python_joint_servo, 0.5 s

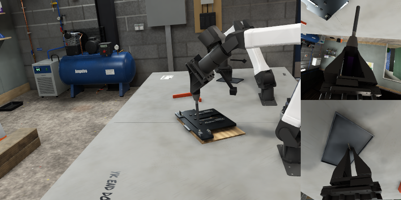R joints -58 34 84 63 90 -69, 235 -655 15, -1 1 -100, -19 98 2, 12. L joints 23 -18 113 34 90 0, 382 166 206, 72 -30 -63, 38 92 0, 30. Camera 276 1222 540, 25 -91 -32, -97 -23 -10
right.servo_j([-1.008, 0.602, 1.464, 1.093, 1.569, -1.197])
right.gripper.move(0.012)
left.servo_j([0.394, -0.320, 1.979, 0.588, 1.570, 0.002])
left.gripper.move(0.030)

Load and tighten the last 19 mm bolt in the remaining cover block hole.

right.servo_j([-1.007, 0.602, 1.463, 1.105, 1.565, -1.196])
right.gripper.move(0.018)
left.gripper.move(0.019)
